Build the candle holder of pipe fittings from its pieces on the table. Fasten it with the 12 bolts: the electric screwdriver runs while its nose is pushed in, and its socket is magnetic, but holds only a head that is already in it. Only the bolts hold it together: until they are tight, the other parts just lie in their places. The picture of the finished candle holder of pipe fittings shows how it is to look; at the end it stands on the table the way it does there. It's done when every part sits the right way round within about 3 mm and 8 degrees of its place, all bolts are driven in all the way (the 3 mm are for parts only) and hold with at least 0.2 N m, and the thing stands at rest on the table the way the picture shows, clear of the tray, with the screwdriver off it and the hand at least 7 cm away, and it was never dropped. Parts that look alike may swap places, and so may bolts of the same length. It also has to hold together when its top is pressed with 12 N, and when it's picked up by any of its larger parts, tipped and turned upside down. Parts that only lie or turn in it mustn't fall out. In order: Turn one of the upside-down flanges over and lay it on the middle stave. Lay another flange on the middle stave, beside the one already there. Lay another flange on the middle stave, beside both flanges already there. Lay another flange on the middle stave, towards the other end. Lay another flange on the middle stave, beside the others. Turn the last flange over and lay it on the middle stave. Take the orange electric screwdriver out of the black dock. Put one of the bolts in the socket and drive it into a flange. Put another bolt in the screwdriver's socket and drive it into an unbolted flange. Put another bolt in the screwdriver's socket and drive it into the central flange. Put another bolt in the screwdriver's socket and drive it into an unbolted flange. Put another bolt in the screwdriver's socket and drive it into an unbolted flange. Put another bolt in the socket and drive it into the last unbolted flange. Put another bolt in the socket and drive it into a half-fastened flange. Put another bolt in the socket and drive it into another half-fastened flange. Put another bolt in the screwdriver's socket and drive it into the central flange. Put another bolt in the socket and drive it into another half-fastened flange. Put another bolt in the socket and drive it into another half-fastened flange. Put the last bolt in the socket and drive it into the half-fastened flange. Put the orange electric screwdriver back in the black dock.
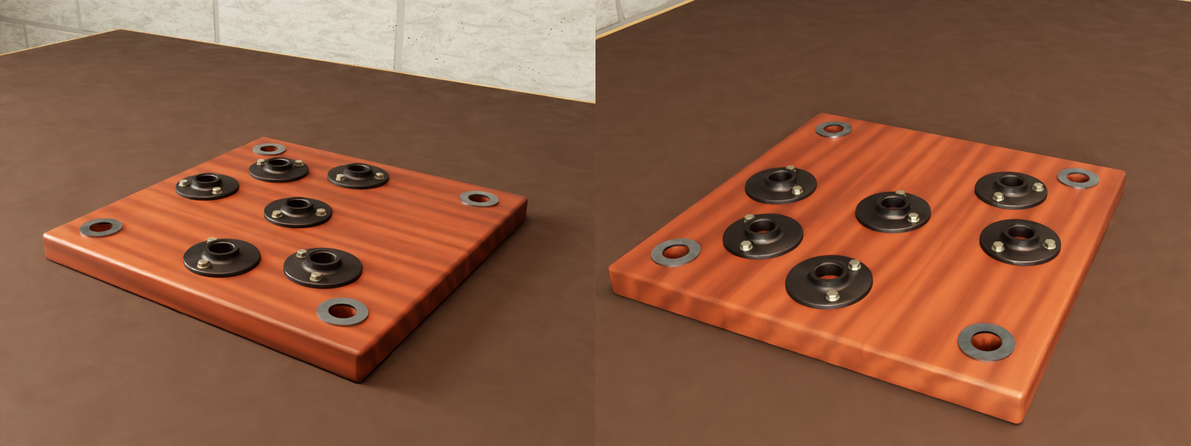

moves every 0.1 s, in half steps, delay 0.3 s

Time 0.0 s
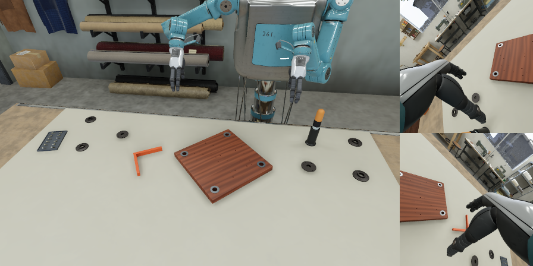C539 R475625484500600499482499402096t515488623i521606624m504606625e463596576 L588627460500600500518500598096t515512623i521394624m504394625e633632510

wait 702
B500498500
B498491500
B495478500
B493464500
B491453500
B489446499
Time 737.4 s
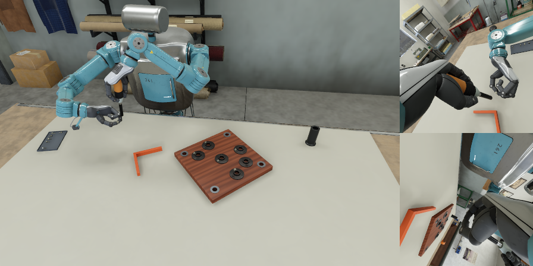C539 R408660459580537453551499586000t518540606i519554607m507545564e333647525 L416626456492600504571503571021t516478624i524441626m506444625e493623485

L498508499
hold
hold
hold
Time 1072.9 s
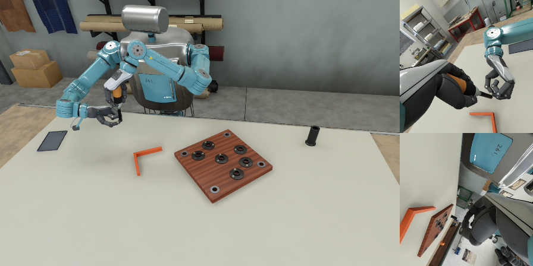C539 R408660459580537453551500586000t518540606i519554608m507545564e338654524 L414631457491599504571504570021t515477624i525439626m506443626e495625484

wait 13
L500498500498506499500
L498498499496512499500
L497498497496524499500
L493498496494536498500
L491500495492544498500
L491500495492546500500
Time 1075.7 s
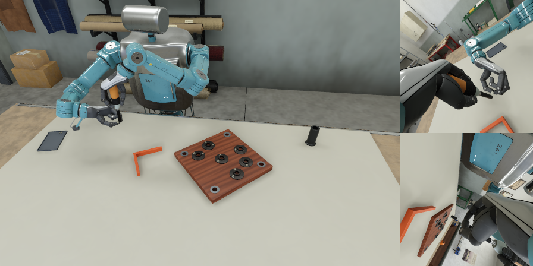C539 R408660459580537453551500586000t518540606i519554608m507545564e338654524 L412631455493600498595507530021t515477624i524439626m506444625e492626485

hold
hold
hold
hold
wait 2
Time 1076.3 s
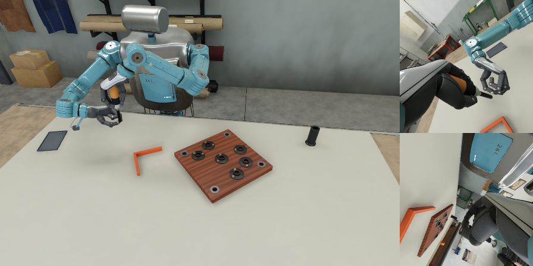C539 R408660459580537453551500586000t518540606i519553607m507545564e338654524 L412631455493600498595507531021t515477624i524439626m506444625e492626485

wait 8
Li498508497
hold
hold
hold
Lt502488498
hold
hold
hold
hold
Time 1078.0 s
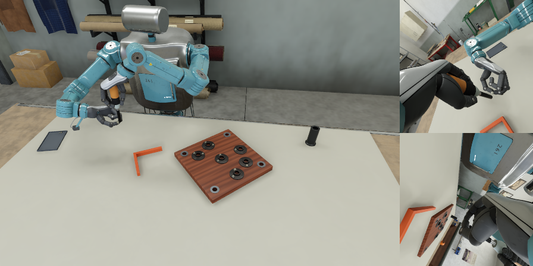C539 R408660459580537453551500586000t518540606i519553607m507545564e338654524 L412631455493600498595507531021t515477624i524440626m506444625e492626485

hold
hold
hold
Lt501488497
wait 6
L497498501
L494498505
L489498507i499507498
L485500508
L486500506
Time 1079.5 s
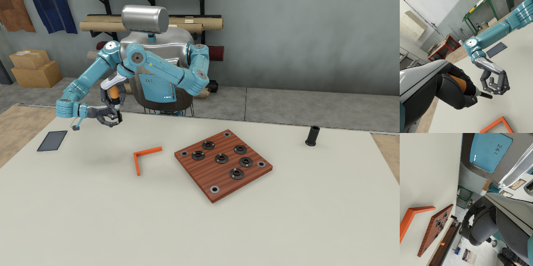C539 R408660459580537453551500586000t518540606i519553607m507545564e338654524 L412631455493600498595507531021t515477624i524440626m506444625e492626485

L491500503
hold
L500500500
hold
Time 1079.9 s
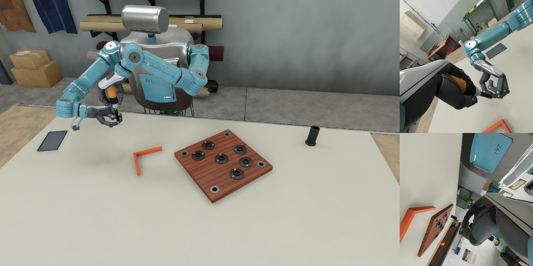C539 R408660459580537453551500586000t518540606i519553607m507545564e338654524 L409631456493600498595507531021t515477624i525439626m506444625e490625485

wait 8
L500500500
L499502502
L499504502
hold
R500498500 L500500500
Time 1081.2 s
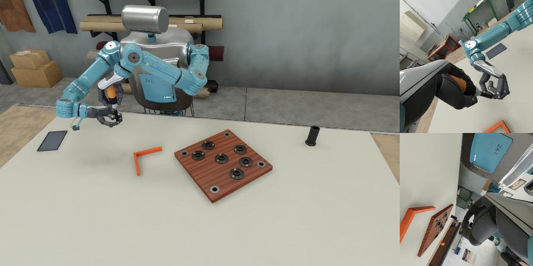C539 R408660459580537453551500586000t518540606i519553607m507545564e338654524 L409632456493600498595507531021t515477624i525439626m506444625e490626485

L499500502
L500500500t500488498
hold
hold
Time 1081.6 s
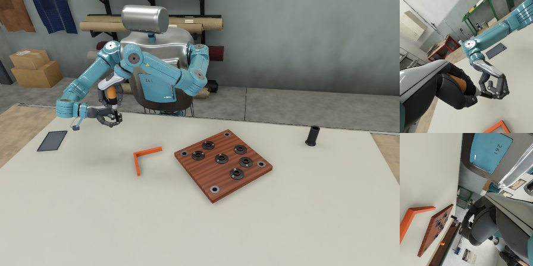C539 R408660459580537453551500586000t518540606i519553607m507545564e338654524 L409632456493600498595507531021t515477624i525439626m506444625e490626485

L500500500
Lt501488497
L501502503
hold
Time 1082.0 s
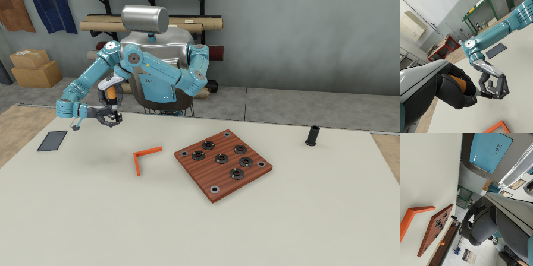C539 R408660459580537453551500586000t518539606i519553607m507545564e338654524 L409633456493600498595507531021t514477624i525439626m506444625e490626485

Ri500497498
L498500499t502488498i498508498
hold
L500494500
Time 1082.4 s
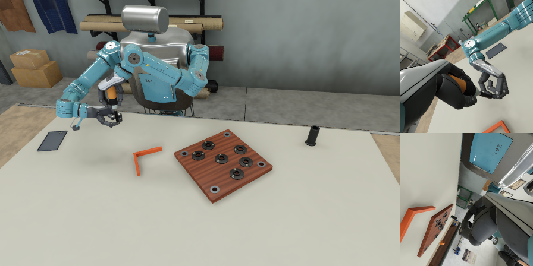C539 R408660459580537453551500586000t518539606i519553607m507545564e338654524 L409633456493600498595507531021t514477624i525439626m506444625e490626485

L502486501
L505482497
L510480495
L514484494
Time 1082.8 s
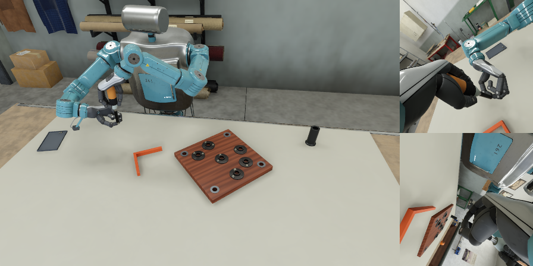C539 R408660459580537453551500586000t518539606i519553607m507545564e338654524 L409633456494600498595507531021t514477624i524439626m506444626e490626485

L514488494
R500502500 L510494495
L505496497
hold
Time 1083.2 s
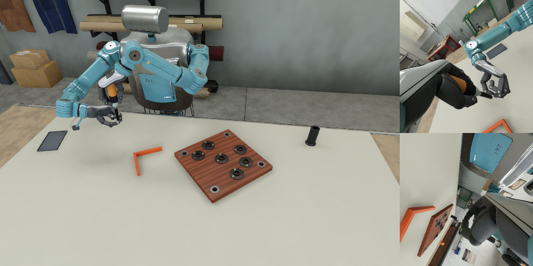C539 R408660459580537453551500586000t518539606i519553607m507545564e338654524 L411629455493600498595507530021t515477624i524439626m506444626e490624485

hold
hold
hold
hold
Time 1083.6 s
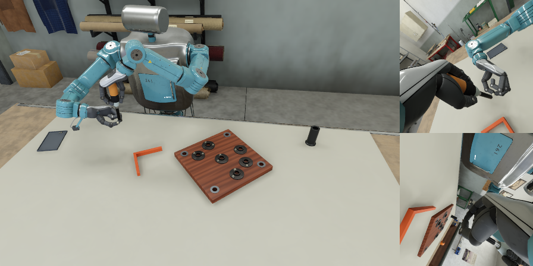C539 R408660459580537453551500586000t518539606i519553607m507545564e338654524 L412629455493600498595507531021t515477624i524439626m506444626e491624485

hold
Rt500503499i501497499
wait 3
Rt499504498
hold
Rt500504498
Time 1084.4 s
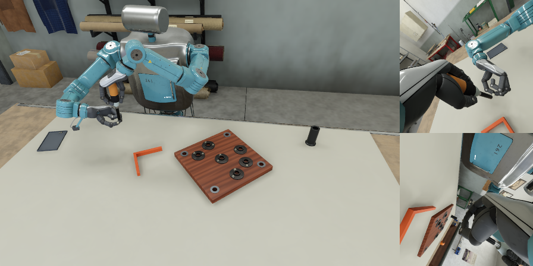C539 R408660459580537453551500586000t518539606i520553608m507545564e338654524 L412629455493600498595507531021t515477624i524439626m506444626e491624485

hold
hold
hold
hold
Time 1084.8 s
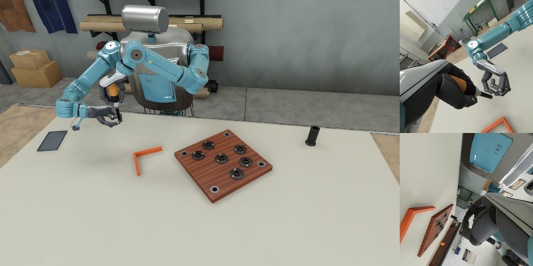C539 R408660459580537453551500586000t517539606i520553608m507545564e338654524 L412629455493600498595507531021t515477624i524439626m506444626e491624485

hold
hold
hold
Ri500497498
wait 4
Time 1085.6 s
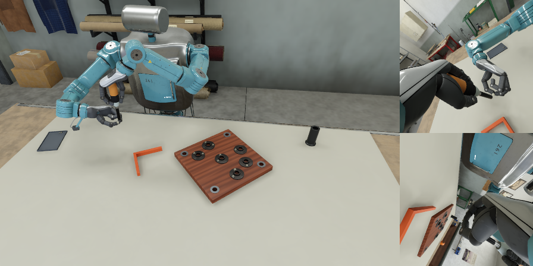C539 R408660459580537453551500586000t517539606i519553608m507545564e338654524 L412629455493600498595507531021t515477624i524439626m506444626e491624485

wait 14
Rt501504498
hold
hold
hold
Li498508497
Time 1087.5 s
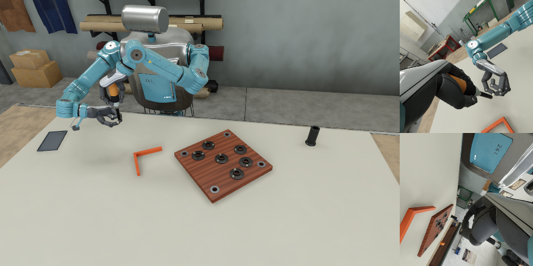C539 R408660459580537453551500586000t518540606i519553608m507545564e338654524 L412629455493600498595507531021t515477624i524439626m506444626e491624485

Lm500503498
hold
hold
hold
hold
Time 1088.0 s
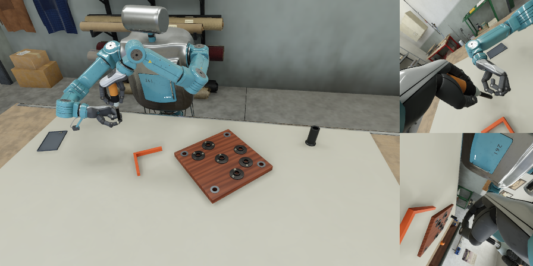C539 R408660459580537453551500586000t518540606i519553608m507545564e338654524 L412629455493600498595507531021t515477624i524439626m506444625e491624485

Lm500503499
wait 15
L503502499502500501500
L505506497503498503500
L510510495506496508500
L513514493507494511500
L511514493505496510500
L508508494504496508500
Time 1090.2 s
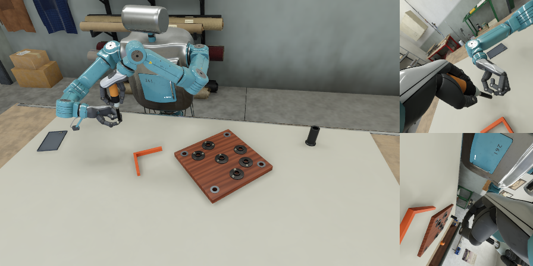C539 R408660459580537453551500586000t518540606i519553608m507545564e338654524 L413629454492600500595507531021t515477624i524439626m506443625e492625485

L503504499
hold
Li499508498
hold
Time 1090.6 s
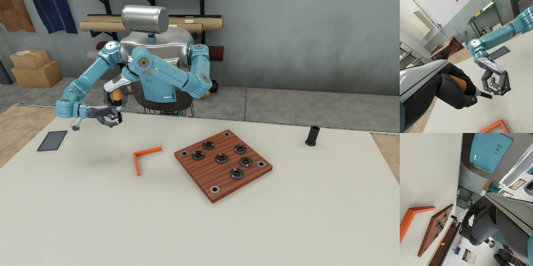C539 R408660459580537453551500586000t518540606i519553608m507545564e338654524 L414632453486599503593512535021t515477624i524439626m506443625e495630484

hold
hold
hold
hold
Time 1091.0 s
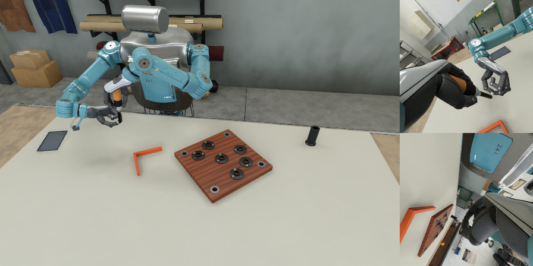C539 R408660459580537453551500586000t518540606i519553608m507545564e338654524 L414633453485599504593513535021t515477624i524439626m506443625e495630484

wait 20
Lm500502499
hold
hold
hold
Lt502488497
hold
hold
hold
hold
Ri500497499
hold
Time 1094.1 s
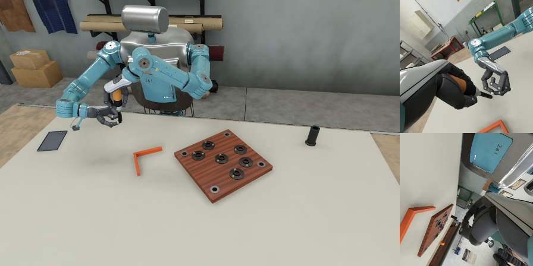C539 R408660459580537453551500586000t518540606i519553608m507545564e338654524 L414633453485599504593512535021t515477624i524439626m506443626e495630484

hold
hold
L497498501
L493498502
L488498505
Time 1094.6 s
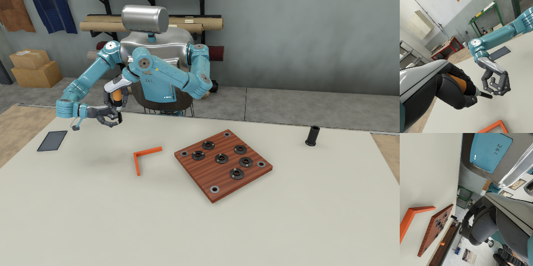C539 R408660459580537453551500586000t518540606i519554608m507545564e338654524 L414633453485599504593512535021t515477624i524439626m506443626e495630484

L485498508
L489498507
L495498503
hold
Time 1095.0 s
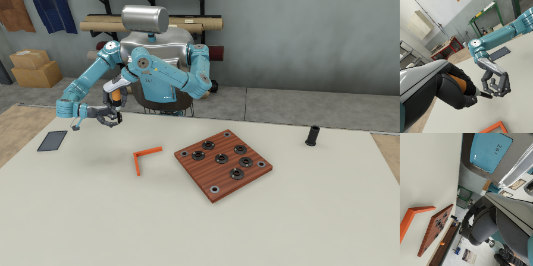C539 R408660459580537453551500586000t518540606i519554608m507545564e338654524 L413633454485599504593512535021t515477624i524439626m506443626e494630484

L500500500
Li498508497
hold
hold
